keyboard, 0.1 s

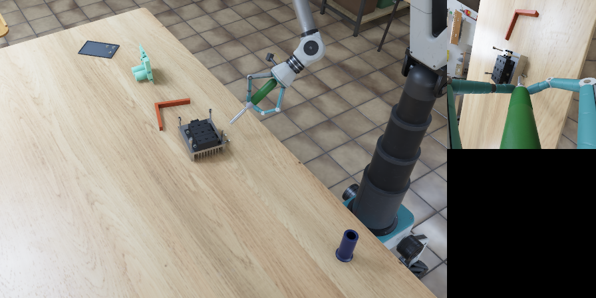R 88 1041 1195, -71 67 -24, 66 74 9, 21, tips 0 -18 165, 12 9 165, -16 8 165. Base. Camera 1141, 1 72 69, 100 -1 0

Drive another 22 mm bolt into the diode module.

> d5 f11 w2 q1 j4 x15 index 1 -1 0
